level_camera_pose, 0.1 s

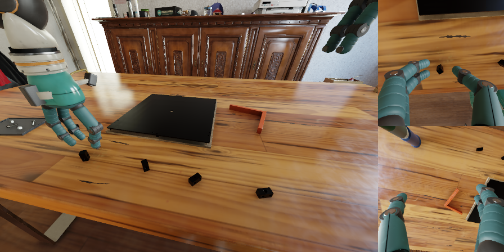R 305 4 248, 0 100 0, -100 0 -7, 126, tips 0 -75 146, 12 74 147, -12 74 147. L -238 192 240, 0 100 1, 95 0 -32, 42, tips 0 30 146, 12 -29 146, -12 -29 146. Base. Camera 1001, 0 54 84, 100 0 0
R576501312500600500400500493126t500500500i500500500m500500500 L441548310500600501595500468042t500500500i500500500m500500500 B500500500

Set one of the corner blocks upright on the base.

L440548310499600503600501497039t500497499i500502500m500502500
